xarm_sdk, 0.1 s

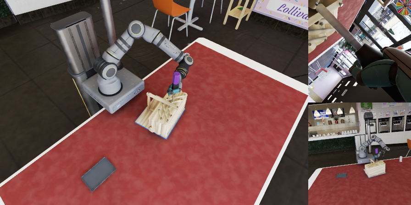R 408 103 263, -35 -93 -11, 94 -34 -8, 0, tips 31 55 86, 16 29 61, 5 28 60. Base. Camera 761 -390 946, -40 46 -79, 74 67 1
arm.set_servo_cartesian([408.3, 103.1, 263.0, -142.3, 82.3, 107.6])
arm.set_gripper_position(0)
arm.move_thumb(30.7, 54.9, 85.6)
arm.move_index(16.1, 28.7, 61.3)
arm.move_middle(4.5, 27.8, 60.4)
base.move(0.0, 0.0, 0.0)

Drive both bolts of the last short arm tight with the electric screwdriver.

arm.set_servo_cartesian([408.1, 103.2, 263.5, -143.6, 82.1, 106.3])
arm.move_thumb(28.9, 61.7, 80.6)
arm.move_index(17.4, 36.6, 43.3)
arm.move_middle(4.6, 36.9, 46.5)
base.move(0.2, -0.1, 0.0)
